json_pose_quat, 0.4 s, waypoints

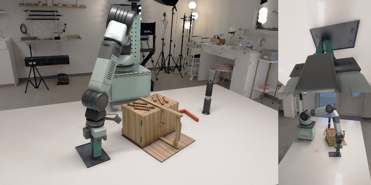R 453 -270 29, 1 -4 -100, -98 -21 0, 12. Camera 1160 -374 549, -87 35 -35, 37 93 2
{"arm": {"position": [0.453, -0.270, 0.029], "rotation": [0.012, 0.777, -0.630, 0.017], "gripper": 0.012}}

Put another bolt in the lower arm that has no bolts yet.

{"arm": {"position": [0.453, -0.267, 0.018]}}
